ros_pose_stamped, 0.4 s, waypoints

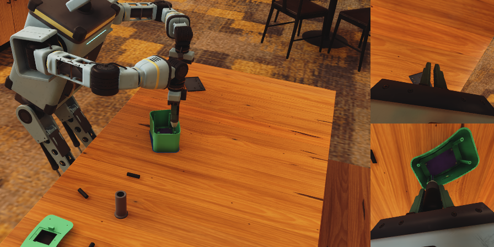R 551 -93 927, 1 0 -100, -23 97 0, 34. L 449 281 912, 0 0 -100, -100 -1 0, 9. Base. Camera 1042 -1597 1923, -24 80 -55, 95 32 6
right_pose: {position: {x: 0.5508, y: -0.0934, z: 0.9272}, orientation: {x: -0.113, y: 0.994, z: 0.001, w: 0.004}}
right_gripper: {position: 0.0338}
left_pose: {position: {x: 0.4495, y: 0.2813, z: 0.9121}, orientation: {x: 0.709, y: -0.705, z: 0.000, w: 0.001}}
left_gripper: {position: 0.0089}
base: {forward: 0.0000, left: 0.0000, turn_left: 0.000}

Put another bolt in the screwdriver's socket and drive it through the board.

right_pose: {position: {x: 0.5510, y: -0.0933, z: 0.9242}, orientation: {x: -0.113, y: 0.994, z: 0.001, w: 0.003}}
right_gripper: {position: 0.0000}
left_pose: {position: {x: 0.4495, y: 0.2812, z: 0.9121}, orientation: {x: 0.709, y: -0.705, z: 0.000, w: 0.001}}
left_gripper: {position: 0.0094}
